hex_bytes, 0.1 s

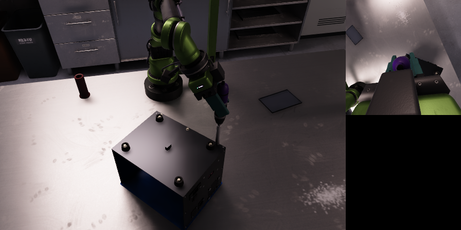R 104 495 551, 50 86 -7, -13 -1 -99, 34. Camera 1587, -3 69 72, 100 4 0

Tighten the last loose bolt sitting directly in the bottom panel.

800800800800800800FFF
